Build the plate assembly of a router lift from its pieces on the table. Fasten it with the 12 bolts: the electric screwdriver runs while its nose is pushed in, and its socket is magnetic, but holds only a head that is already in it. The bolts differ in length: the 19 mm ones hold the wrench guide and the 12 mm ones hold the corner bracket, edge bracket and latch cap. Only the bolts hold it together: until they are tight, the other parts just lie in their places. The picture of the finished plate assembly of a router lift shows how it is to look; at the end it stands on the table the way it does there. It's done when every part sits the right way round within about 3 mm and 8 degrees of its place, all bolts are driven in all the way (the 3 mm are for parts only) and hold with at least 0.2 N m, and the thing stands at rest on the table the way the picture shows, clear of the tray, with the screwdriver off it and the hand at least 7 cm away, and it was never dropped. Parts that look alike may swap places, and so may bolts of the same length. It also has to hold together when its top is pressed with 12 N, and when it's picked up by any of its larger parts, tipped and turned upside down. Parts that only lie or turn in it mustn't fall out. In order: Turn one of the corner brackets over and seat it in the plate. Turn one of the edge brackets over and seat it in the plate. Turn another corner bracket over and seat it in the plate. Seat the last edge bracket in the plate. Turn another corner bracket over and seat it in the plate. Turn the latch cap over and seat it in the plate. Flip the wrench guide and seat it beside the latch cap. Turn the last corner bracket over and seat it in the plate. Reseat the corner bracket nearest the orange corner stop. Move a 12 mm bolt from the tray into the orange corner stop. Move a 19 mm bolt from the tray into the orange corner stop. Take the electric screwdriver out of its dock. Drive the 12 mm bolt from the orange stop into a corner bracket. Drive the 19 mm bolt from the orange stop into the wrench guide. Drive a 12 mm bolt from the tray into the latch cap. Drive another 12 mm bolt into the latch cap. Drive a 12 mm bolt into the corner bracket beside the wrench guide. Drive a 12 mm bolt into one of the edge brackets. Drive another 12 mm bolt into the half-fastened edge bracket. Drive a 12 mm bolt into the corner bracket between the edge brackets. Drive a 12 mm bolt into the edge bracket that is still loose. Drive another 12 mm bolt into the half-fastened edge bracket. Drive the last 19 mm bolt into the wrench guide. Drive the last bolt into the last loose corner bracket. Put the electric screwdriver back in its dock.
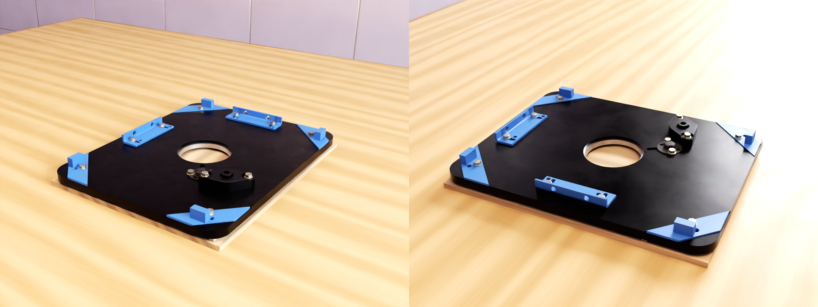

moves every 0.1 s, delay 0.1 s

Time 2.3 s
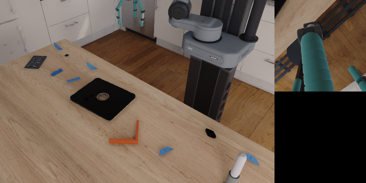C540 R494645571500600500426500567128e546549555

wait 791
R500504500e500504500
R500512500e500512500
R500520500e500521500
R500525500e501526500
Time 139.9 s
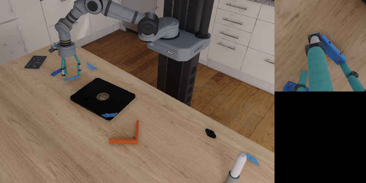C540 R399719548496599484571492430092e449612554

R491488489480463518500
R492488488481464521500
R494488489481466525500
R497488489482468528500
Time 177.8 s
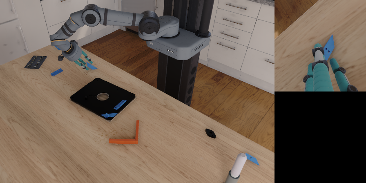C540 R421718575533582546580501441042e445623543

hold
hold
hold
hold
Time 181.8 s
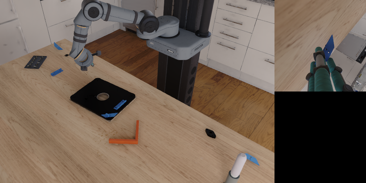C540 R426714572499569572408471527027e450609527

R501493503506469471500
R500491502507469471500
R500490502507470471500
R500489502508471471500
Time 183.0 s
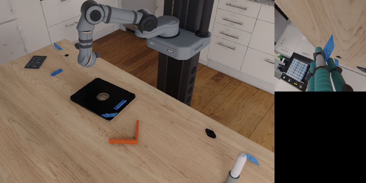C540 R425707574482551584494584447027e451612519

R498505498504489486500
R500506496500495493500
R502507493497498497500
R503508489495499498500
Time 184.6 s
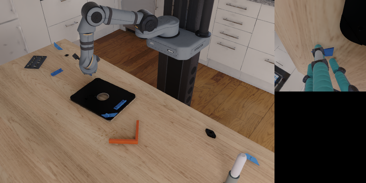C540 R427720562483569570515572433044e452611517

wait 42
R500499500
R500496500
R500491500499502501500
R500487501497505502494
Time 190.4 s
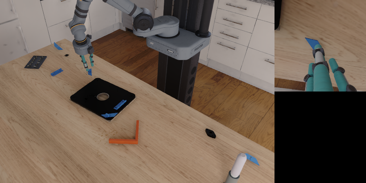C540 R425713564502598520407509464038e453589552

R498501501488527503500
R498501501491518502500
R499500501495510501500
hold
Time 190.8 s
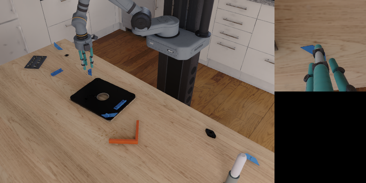C540 R424713565500600502400500504038e453588562

hold
hold
hold
hold
hold
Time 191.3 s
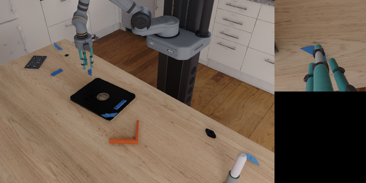C540 R424713565500600501400500507038e453588563

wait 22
R500501500499500500486
R500503500e501504499
R500507501
R500511499
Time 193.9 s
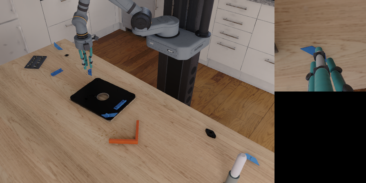C540 R424715565500600500400500507025e453589563

R499514500
R499514501
R499512500
R500508500
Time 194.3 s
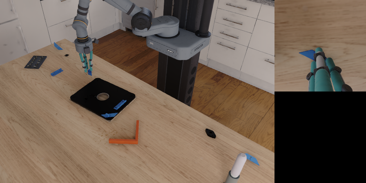C540 R424720565500600500400501507024e449593563

R501505500
hold
R500501500
R500501500500500501484
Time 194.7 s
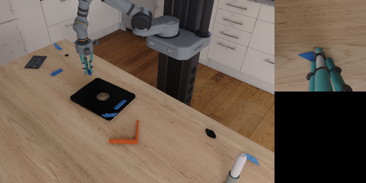C540 R424722565500600500400500507024e449594563

hold
hold
hold
hold
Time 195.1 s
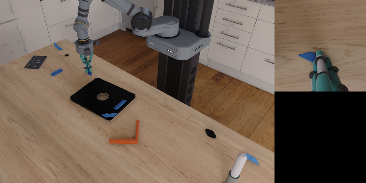C540 R424722565499600500400499507011e449594563

hold
R500499500500500500497
R500497500
R500493500
R500486500
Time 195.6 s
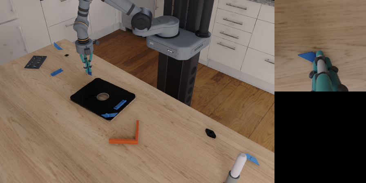C540 R424720565499600500400499507010e450593563

R500480500
R500479500
R500484500
R500491500
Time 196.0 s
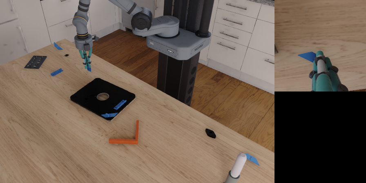C540 R424712565499600500400499507010e454588562

R500497500
hold
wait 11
R500500499
R499500494
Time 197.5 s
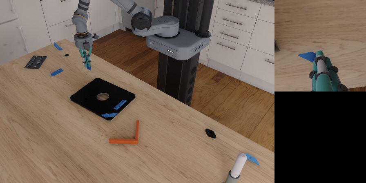C540 R424712565499600500400500507010e454587562

R498500487
R497500478
R496500470500501499500
R495501460
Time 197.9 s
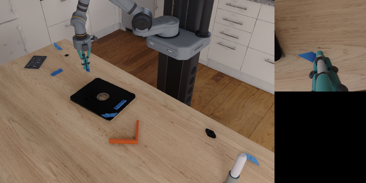C540 R423712558500600500400500507010e454588559

R495502454
R494500450501500500500
R493499450
R491500451
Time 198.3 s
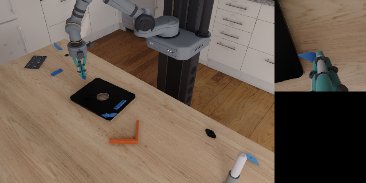C540 R420712538501600501400501508010e454590545

R490501452
R491501450500501500500
R493501451
R495501455
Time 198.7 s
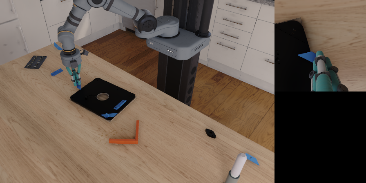C540 R416712517501600502400501509010e454595532

R496503463
R496504473
R497505482
R499505490
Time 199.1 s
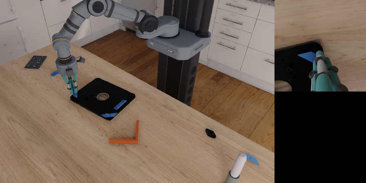C540 R414714502501600502400501509010e455603521

R499505497
hold
hold
R500499500
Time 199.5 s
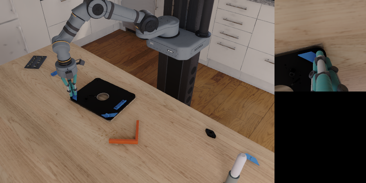C540 R414715501501600501400501509010e454604520

hold
hold
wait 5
R499500500500501501500
R498500499499501504500
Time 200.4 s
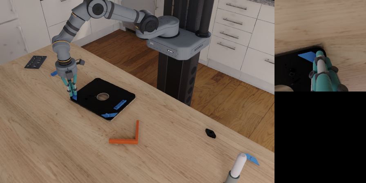C540 R414715501500600501400500510010e455603520

R498500498499500507500
R499501498499500507500
R500502498499500506500
R500503500
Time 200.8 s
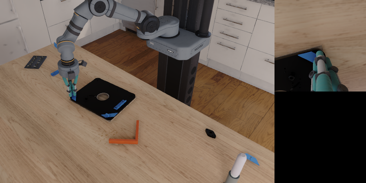C540 R413715501492600500401492510010e457601519

hold
R500501500
R499502500
hold
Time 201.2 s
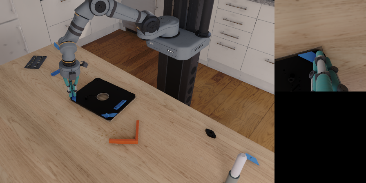C540 R413717501490599499401490510010e458601519

R500501500
R501501500
hold
R500501501
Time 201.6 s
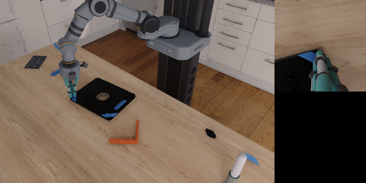C540 R413717501490599499401490510010e457601519

R500501501
hold
R500502500
R500502500
R500500500
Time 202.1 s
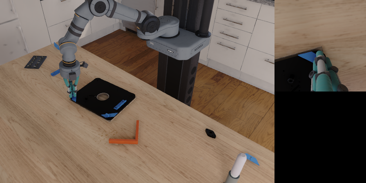C540 R413717501490600499401490510010e457601519

hold
hold
hold
hold
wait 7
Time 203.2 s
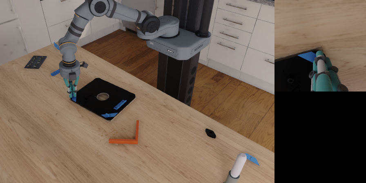C540 R413717501490600499401490510010e457601519

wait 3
R501501501
R503501501
R503502501
R503502501
R502502501501500498500
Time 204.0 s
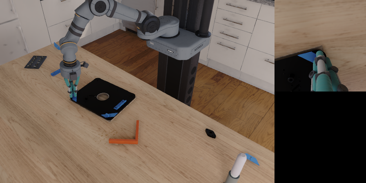C540 R414717501490599499401490510010e458600519

R502502501501500495500
R501502501501500493500
R501502501501500493500
R501502500501500494500
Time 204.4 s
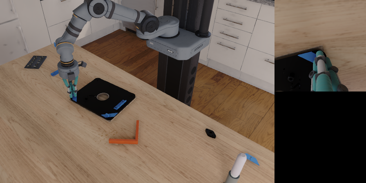C540 R414717501497600500400497509010e456603520

R501502500501500496500
R501501500501500498500
hold
R501501500
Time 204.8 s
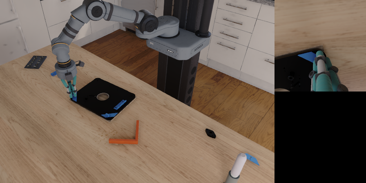C540 R413718501502600502400501509010e453606520

R500501500500500501500
hold
hold
hold
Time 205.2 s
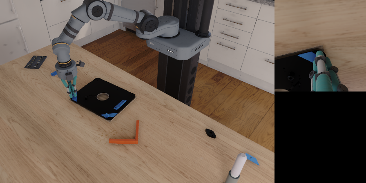C540 R413718501501600502400501509010e454606520

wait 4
R500501500500500500514
hold
hold
hold
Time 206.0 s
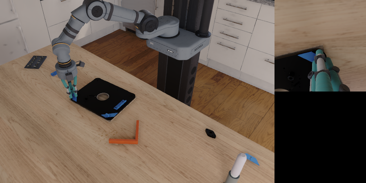C540 R414718501501600502400501509024e454606520

R500501499
hold
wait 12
R500500500
R500498500
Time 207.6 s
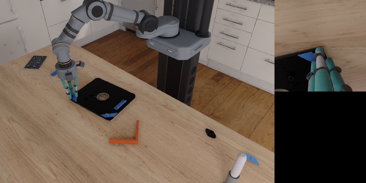C540 R414718501501600502400501509024e454606520

R500494500
R501490499
R505487497500501500500
R511485494500503500500
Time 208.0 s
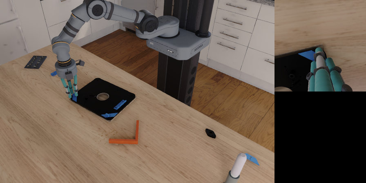C540 R414715501501600502400501509024e455603520

R519485491500505500510
R528486486500507500500
R536487482500508500500
R541487479500510500500
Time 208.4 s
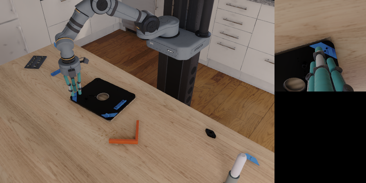C540 R423709496500600501402500518035e464594516

R543489478500511500500
R544493477501511500500e527485485
R544496477501511499500
R544498477500511499500
